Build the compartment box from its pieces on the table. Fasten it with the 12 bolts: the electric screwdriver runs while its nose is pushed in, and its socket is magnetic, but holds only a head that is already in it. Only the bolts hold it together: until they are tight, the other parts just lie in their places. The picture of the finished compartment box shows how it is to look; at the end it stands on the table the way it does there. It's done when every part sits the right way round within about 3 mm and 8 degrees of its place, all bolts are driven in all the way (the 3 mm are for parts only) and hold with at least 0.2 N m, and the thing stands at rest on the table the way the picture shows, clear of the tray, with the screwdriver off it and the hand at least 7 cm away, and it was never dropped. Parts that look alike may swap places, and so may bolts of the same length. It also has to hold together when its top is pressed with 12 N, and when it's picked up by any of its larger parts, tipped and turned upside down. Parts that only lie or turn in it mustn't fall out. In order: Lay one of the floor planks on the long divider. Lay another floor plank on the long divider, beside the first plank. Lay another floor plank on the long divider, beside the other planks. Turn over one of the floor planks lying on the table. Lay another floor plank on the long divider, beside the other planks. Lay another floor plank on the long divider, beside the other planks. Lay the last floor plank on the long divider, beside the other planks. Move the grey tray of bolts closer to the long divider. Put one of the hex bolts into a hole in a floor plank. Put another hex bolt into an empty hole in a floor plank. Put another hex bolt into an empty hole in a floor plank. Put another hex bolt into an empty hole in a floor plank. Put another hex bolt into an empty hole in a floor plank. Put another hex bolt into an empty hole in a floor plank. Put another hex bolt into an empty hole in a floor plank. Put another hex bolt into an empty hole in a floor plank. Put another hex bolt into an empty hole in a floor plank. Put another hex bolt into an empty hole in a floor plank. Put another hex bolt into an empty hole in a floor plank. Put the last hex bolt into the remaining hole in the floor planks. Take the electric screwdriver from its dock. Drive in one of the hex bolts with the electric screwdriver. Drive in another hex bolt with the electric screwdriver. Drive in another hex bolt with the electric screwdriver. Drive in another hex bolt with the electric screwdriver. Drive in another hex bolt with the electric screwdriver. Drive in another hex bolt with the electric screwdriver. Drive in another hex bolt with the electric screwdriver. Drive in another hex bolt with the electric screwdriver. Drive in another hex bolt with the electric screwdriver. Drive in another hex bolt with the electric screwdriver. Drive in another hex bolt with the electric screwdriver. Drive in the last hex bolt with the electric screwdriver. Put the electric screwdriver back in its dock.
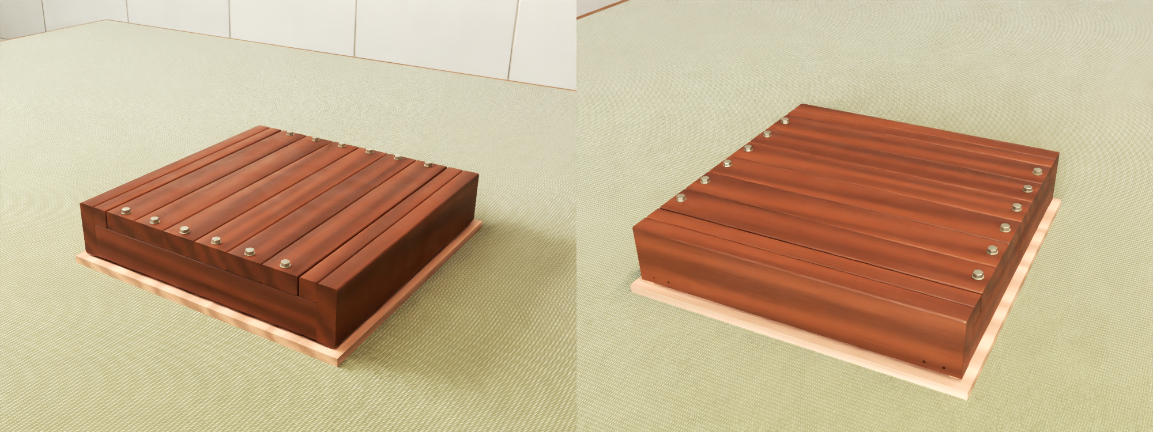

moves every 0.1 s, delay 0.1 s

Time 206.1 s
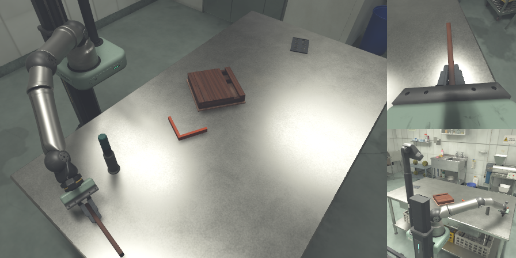C549 R420730351550567445425500433013e363654463

R479496522
R474498528500500500500
R471499531
R471500532
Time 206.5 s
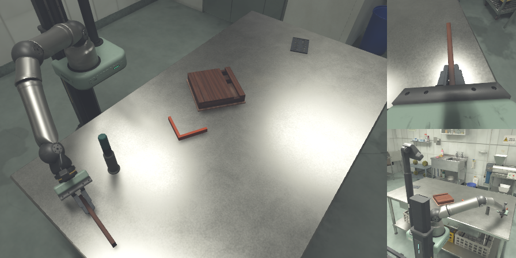C549 R412729360549567444425500434013e353646466

R471500532
R472500531
R472500531
R472500531
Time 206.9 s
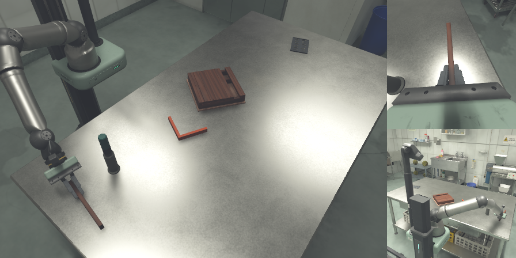C549 R398729376550567444425500434013e332637475

R471500531
R471500531
R472500531
R473501530
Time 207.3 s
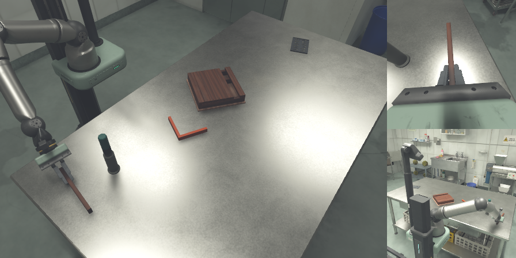C549 R387728388550567444425500434013e320634482

R478502524
R485503517
R493503509
hold
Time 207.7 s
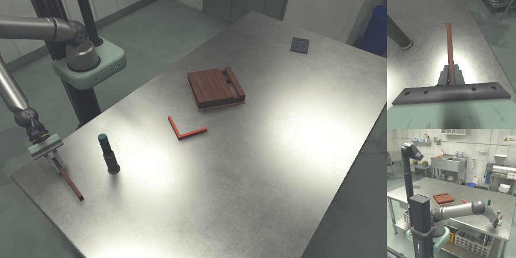C549 R377729399550567444425500433013e308634490

hold
hold
hold
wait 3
R499500500500500500523
